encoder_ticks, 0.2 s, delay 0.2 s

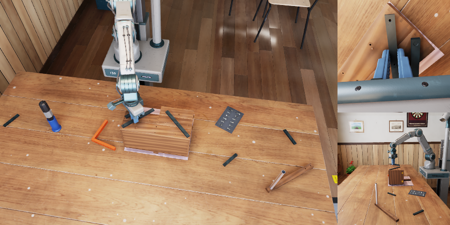R joints -24 30 -8 91 5 60 60, 574 170 950, 0 0 -100, -71 -70 0, 13. Torso joints 455. Base. Camera 1256 423 1937, -60 -9 -80, -15 99 0
1776,2385,1957,3083,2103,2726,2732,13,455,0,0,2048

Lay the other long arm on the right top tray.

1778,2390,1958,3080,2104,2729,2730,0,455,0,0,2048
